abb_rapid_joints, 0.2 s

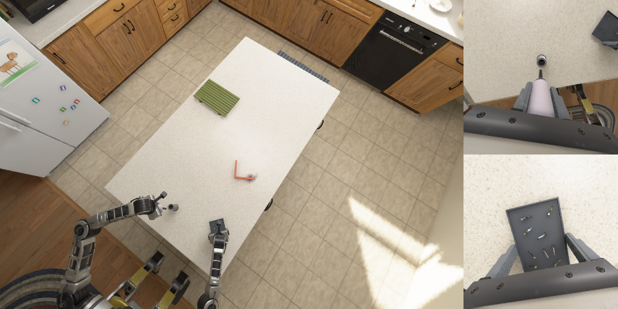R joints 67 18 -62 53 64 -83 -21, 603 -147 32, 10 13 -99, 76 -65 -1, 96. L joints 104 30 -84 68 96 -106 14, 537 192 288, 0 0 -100, -44 -90 0, 34. Torso joints 352. Base. Camera 711 -116 1364, 26 14 -95, 58 -82 4
T_ROB_R: MoveAbsJ [66.6,17.9,-61.8,52.5,63.7,-82.7,-20.8], vmax, fine, tool0;
T_ROB_R: g_MoveTo 95.8;
T_ROB_L: MoveAbsJ [104.2,29.8,-84.2,67.9,96.5,-106.3,13.8], vmax, fine, tool0;
T_ROB_L: g_MoveTo 33.8;
Set_torso [352.3];
Set_base [0.0,0.0,0.0];

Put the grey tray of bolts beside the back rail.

T_ROB_R: MoveAbsJ [67.5,21.5,-60.6,60.9,64.0,-87.3,-14.3], vmax, fine, tool0;
T_ROB_R: g_MoveTo 85.5;
T_ROB_L: MoveAbsJ [105.2,35.8,-84.9,78.6,99.5,-106.1,27.6], vmax, fine, tool0;
T_ROB_L: g_MoveTo 23.8;
Set_torso [354.0];
